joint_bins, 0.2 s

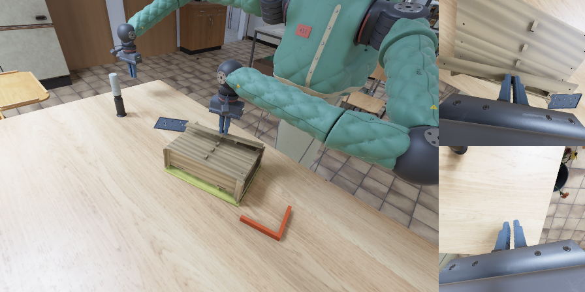R joints 58 94 -80 102 -93 68 -7, 546 -750 122, 0 1 -100, 29 -96 -1, 9. L joints 73 28 -89 120 73 -92 -64, 574 -44 160, 0 0 -100, 41 -91 0, 7. Torso joints 730. Base. Camera 1088 380 621, -59 -50 -63, -70 71 9

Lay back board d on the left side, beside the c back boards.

128 128 128 128 128 128 128 22 126 124 124 134 124 130 119 0 128 128 128 128
